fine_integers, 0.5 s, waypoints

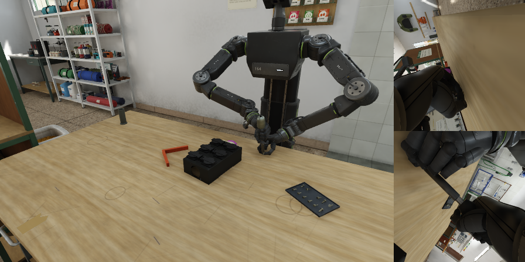R 484 108 108, 91 17 -38, -23 97 -11, 0, tips 31 55 86, 16 28 63, 5 26 63, -7 22 60, -17 23 60. L 408 102 6, 85 1 -53, -2 100 0, 0, tips 15 -33 90, 16 -44 91, 6 -37 53, -8 -36 47, -18 -35 43. Base. Camera 1338 426 577, -72 -55 -42, -59 81 -5
48362,10830,10771,-3031,19354,453,0,3067,5478,8551,1622,2761,6311,462,2616,6293,-722,2243,6024,-1727,2251,5951,40836,10235,575,-183,21347,98,0,1479,-3289,8996,1587,-4383,9135,585,-3733,5303,-825,-3610,4738,-1807,-3467,4264,0,0,0

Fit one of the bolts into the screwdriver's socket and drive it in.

48244,10812,10565,-3048,19302,436,0,2819,5957,8263,1736,3651,4441,469,3813,4692,-820,3640,4222,-1831,3331,3851,40881,10251,538,-227,21346,90,0,1570,-3773,8734,1692,-3807,8814,581,-3736,5297,-832,-3623,4724,-1786,-3467,4256,0,6,0
